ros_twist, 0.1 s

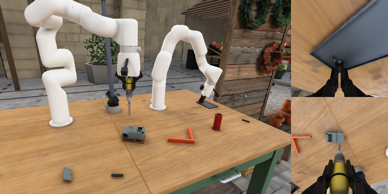R 354 3 279, -1 0 -100, -49 -87 0, 31. L 113 711 32, -23 -19 -96, 80 -60 -7, 5. Camera 1054 -230 480, -86 39 -33, 41 91 3

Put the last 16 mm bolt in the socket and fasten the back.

right_twist: {linear: {x: 0.000, y: 0.000, z: 0.000}, angular: {x: 0.00, y: 0.00, z: 0.00}}
right_gripper: {position: 0.001}
left_twist: {linear: {x: -0.012, y: -0.006, z: -0.010}, angular: {x: 0.25, y: -0.17, z: -0.01}}
left_gripper: {position: 0.007}
